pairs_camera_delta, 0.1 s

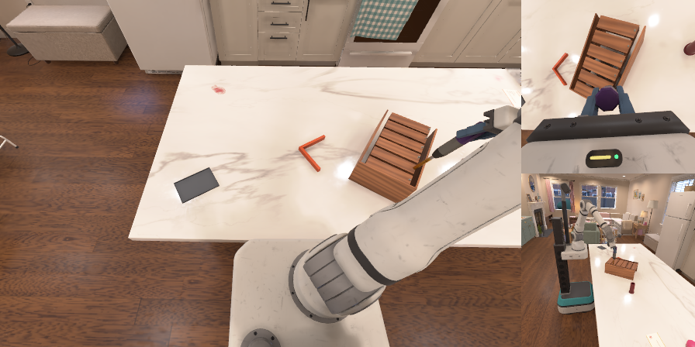R 570 -105 624, -21 12 97, 96 21 18, 30. Base. Head 0 58. Camera 759, 0 -53 -85

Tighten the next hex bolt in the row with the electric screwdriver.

position x=+23 y=+4 z=+3 rotation rx=+1.0 ry=-6.0 rz=+4.1 grip=-30 | base forward=+0 left=+0 turn_left=+0.0
